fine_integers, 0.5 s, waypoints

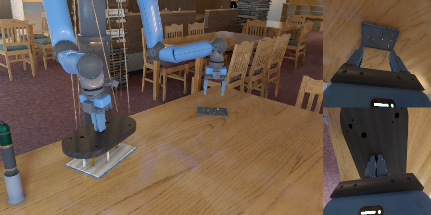R 571 -155 119, -7 11 -99, 81 59 1, 8. L 387 451 108, 1 -1 -100, 51 86 0, 72. Base. Camera 1478 -372 573, -83 41 -38, 43 90 3
57147,-15519,11861,-13717,-26983,-1040,758,38722,45124,10819,8299,30152,-54,7178,0,0,0

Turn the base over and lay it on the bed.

56970,-15502,11569,-13713,-26951,-1086,2357,38674,45131,10833,8299,30147,-56,7178,-7,14,0
